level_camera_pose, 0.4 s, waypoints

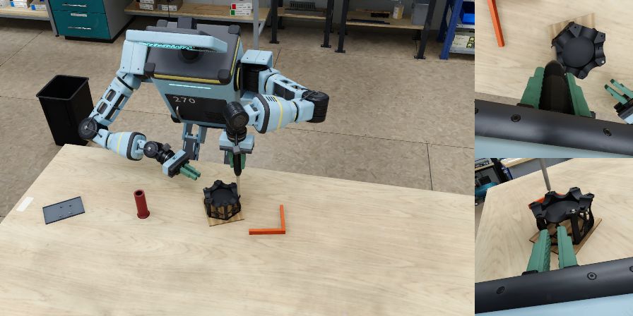R -196 1242 1409, 81 18 -56, -57 0 -82, 12. L -30 1099 1301, 0 100 1, -97 0 23, 28. Base. Camera 2098, -2 64 77, 100 3 0
R451810602581518444443500418012 L493775575500600501403500523028 B500500500

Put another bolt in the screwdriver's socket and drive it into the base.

R451811602581519444443500418012 L493775575500600501403500523000
